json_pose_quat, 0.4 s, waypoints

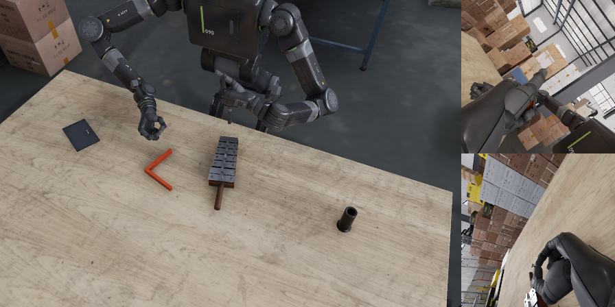R 470 -43 141, 25 97 7, 93 -22 -30, 0, tips 17 38 106, 19 52 109, 7 45 64, -10 42 57, -22 41 52. L 306 120 337, -69 -70 17, -72 68 -10, 0, tips 69 -93 79, 22 -33 69, 5 -29 61, -12 -28 58, -29 -50 73. Base. Camera 1167 517 1083, -58 -25 -77, -40 91 1
{"right": {"position": [0.470, -0.043, 0.141], "rotation": [0.532, -0.597, -0.330, -0.502], "gripper": 0.000, "thumb": [0.017, 0.038, 0.106], "index": [0.019, 0.052, 0.109], "middle": [0.007, 0.045, 0.064], "ring": [-0.010, 0.042, 0.057], "little": [-0.022, 0.041, 0.052]}, "left": {"position": [0.306, 0.120, 0.337], "rotation": [0.689, 0.219, -0.606, 0.332], "gripper": 0.000, "thumb": [0.069, -0.093, 0.079], "index": [0.022, -0.033, 0.069], "middle": [0.005, -0.029, 0.061], "ring": [-0.012, -0.028, 0.058], "little": [-0.029, -0.050, 0.073]}, "base": [0.000, 0.000, 0.000]}

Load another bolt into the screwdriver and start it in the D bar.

{"right": {"position": [0.475, 0.015, 0.142], "rotation": [0.579, -0.481, -0.426, -0.502], "thumb": [0.018, 0.043, 0.104], "index": [0.020, 0.048, 0.106], "middle": [0.007, 0.044, 0.064], "ring": [-0.011, 0.042, 0.057], "little": [-0.021, 0.041, 0.052]}, "left": {"position": [0.306, 0.119, 0.337], "rotation": [0.688, 0.219, -0.607, 0.332], "thumb": [0.064, -0.096, 0.080], "index": [0.022, -0.035, 0.064], "middle": [0.005, -0.033, 0.059], "ring": [-0.012, -0.030, 0.054], "little": [-0.029, -0.050, 0.072]}}
